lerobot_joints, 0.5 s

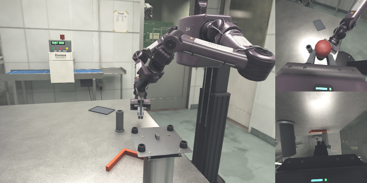R joints 54 28 -109 91 12 4 -126, 424 139 84, 25 91 -32, -96 26 0, 2. L joints 21 65 -20 125 -67 2 61, 427 148 246, 24 -64 -73, -94 -34 -1, 33. Torso joints 764. Base. Camera 687 989 447, -27 -93 -25, -96 27 3
{"right_j1.pos": 53.9, "right_j2.pos": 27.9, "right_j3.pos": -109.0, "right_j4.pos": 90.8, "right_j5.pos": 12.3, "right_j6.pos": 3.7, "right_j7.pos": -125.9, "right_grip.pos": 1, "left_j1.pos": 20.8, "left_j2.pos": 65.3, "left_j3.pos": -19.9, "left_j4.pos": 125.4, "left_j5.pos": -67.2, "left_j6.pos": 2.5, "left_j7.pos": 60.6, "left_grip.pos": 30, "t1.pos": 763.5, "forward.pos": 0.0, "left.pos": 0.0, "turn_left.pos": 0.0}

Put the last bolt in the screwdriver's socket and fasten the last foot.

{"right_j1.pos": 58.7, "right_j2.pos": 25.8, "right_j3.pos": -110.3, "right_j4.pos": 84.7, "right_j5.pos": 5.9, "right_j6.pos": 17.3, "right_j7.pos": -125.2, "right_grip.pos": 0, "left_j1.pos": 20.8, "left_j2.pos": 65.3, "left_j3.pos": -19.7, "left_j4.pos": 125.1, "left_j5.pos": -67.2, "left_j6.pos": 3.2, "left_j7.pos": 60.9, "left_grip.pos": 0, "t1.pos": 763.6, "forward.pos": -0.1, "left.pos": -0.1, "turn_left.pos": 0.0}
